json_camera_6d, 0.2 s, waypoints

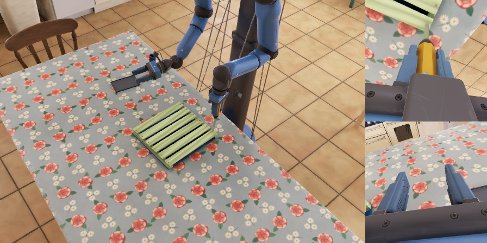R -241 -233 1896, -92 37 -13, -36 -69 62, 58. L 160 -51 1709, -3 68 73, 60 -58 56, 29. Base. Camera 1414, 2 -68 -74
{"right": {"position": [-0.241, -0.233, 1.896], "rotation": [-0.139, -0.623, -0.770, -0.365, -0.690, 0.625], "gripper": 0.058}, "left": {"position": [0.160, -0.051, 1.709], "rotation": [-0.800, -0.455, 0.392, 0.600, -0.576, 0.556], "gripper": 0.029}, "base": [0.000, 0.000, 0.000]}

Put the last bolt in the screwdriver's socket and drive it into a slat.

{"right": {"position": [-0.241, -0.233, 1.896], "rotation": [-0.139, -0.623, -0.770, -0.365, -0.691, 0.625], "gripper": 0.058}, "left": {"position": [0.161, -0.050, 1.711], "rotation": [-0.799, -0.455, 0.392, 0.600, -0.579, 0.552], "gripper": 0.000}, "base": [0.000, 0.000, 0.000]}
